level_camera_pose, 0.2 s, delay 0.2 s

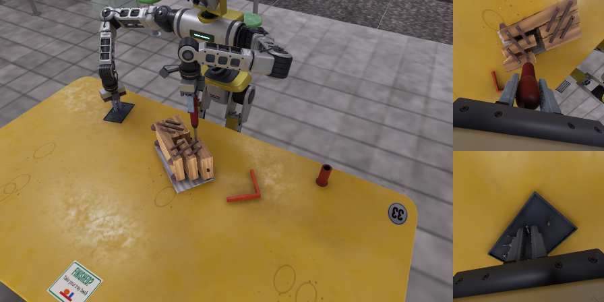R -544 993 1226, 0 100 0, 80 0 59, 12. L -118 687 865, -2 100 -1, 14 1 99, 34. Base. Camera 1008, 0 73 68, 100 0 0
R364748556500600500580500559012 L471672466498600499514501599034 B500500500

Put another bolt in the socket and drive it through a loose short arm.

R364749556500600500580499559000 L471673466498600499514501599000
